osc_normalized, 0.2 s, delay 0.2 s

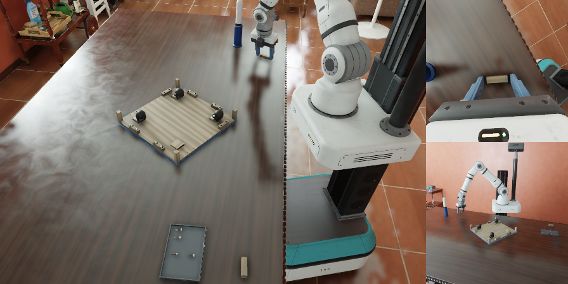R 137 -513 18, -18 -18 -97, -70 71 0, 60. Base. Camera 612 829 776, -13 -72 -68, -99 17 0

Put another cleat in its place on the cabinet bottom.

[0.003, 0.008, 0.005, -0.111, 0.110, -0.012, -0.09, 0.000, 0.000, 0.000]
